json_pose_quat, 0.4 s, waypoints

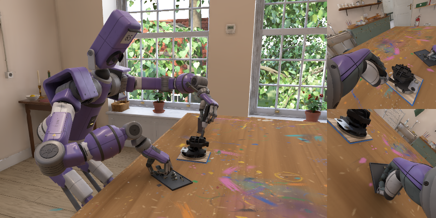R 471 -178 759, 0 0 -100, 96 29 0, 0, tips 17 36 106, 18 58 108, 6 44 74, -10 40 66. L 584 153 915, -11 -36 -93, -88 48 -9, 21, tips 15 -27 124, 24 -62 125, 7 -65 125, -10 -44 56. Base. Camera 816 -1068 1256, -34 91 -22, 94 34 -1
{"right": {"position": [0.471, -0.178, 0.759], "rotation": [0.001, 0.594, 0.804, 0.001], "gripper": 0.000, "thumb": [0.017, 0.036, 0.106], "index": [0.018, 0.058, 0.108], "middle": [0.006, 0.044, 0.074], "ring": [-0.010, 0.040, 0.066]}, "left": {"position": [0.584, 0.153, 0.915], "rotation": [0.141, 0.495, -0.847, 0.132], "gripper": 0.021, "thumb": [0.015, -0.027, 0.124], "index": [0.024, -0.062, 0.125], "middle": [0.007, -0.065, 0.125], "ring": [-0.010, -0.044, 0.056]}, "base": [0.000, 0.000, 0.000]}

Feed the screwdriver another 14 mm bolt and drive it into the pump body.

{"left": {"position": [0.585, 0.153, 0.907], "rotation": [0.141, 0.493, -0.848, 0.132], "gripper": 0.006, "thumb": [0.018, -0.056, 0.113], "index": [0.023, -0.052, 0.122], "middle": [0.006, -0.048, 0.118], "ring": [-0.010, -0.043, 0.056]}}
